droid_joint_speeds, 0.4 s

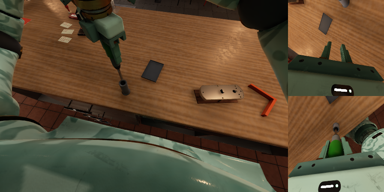R joints 119 -17 -87 73 144 -114 -20, 392 168 251, -1 0 -100, -51 -86 1, 35. L joints 83 50 -39 90 150 -139 99, 542 287 273, 4 -43 -90, -10 90 -43, 30. Torso joints 235. Base. Camera 170 14 485, 40 9 -91, 23 -97 0

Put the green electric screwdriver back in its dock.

[-0.09, 0.01, -0.04, 0.07, -0.11, 0.07, 0.01, 0.77, 0.00, 0.00, 0.00, 0.00, 0.00, 0.00, 0.00, 0.73, 0.000, 0.000, 0.000, 0.000]
